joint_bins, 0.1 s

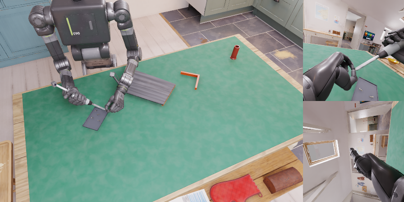R joints 2 -4 -17 99 143 -25 -16, 467 -6 1039, 18 68 71, 98 -16 -9, 0, tips 65 95 80, 23 48 77, 5 46 76, -12 43 74, -29 46 75. L joints -5 12 -12 111 37 -27 29, 460 82 850, 40 -77 -50, -91 -28 -30, 0, tips 18 -41 106, 19 -53 107, 7 -45 63, -10 -43 56, -22 -42 51. Torso joints 309. Base. Camera 1240 222 1826, -64 10 -76, 14 99 1

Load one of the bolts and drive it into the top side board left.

128 128 128 128 128 128 128 0 128 128 128 128 128 128 128 128 128 128 128 128 128 128 128 133 134 126 127 137 120 130 0 128 128 128 128 128 128 128 128 128 128 128 128 128 128 128 128 128 128 128
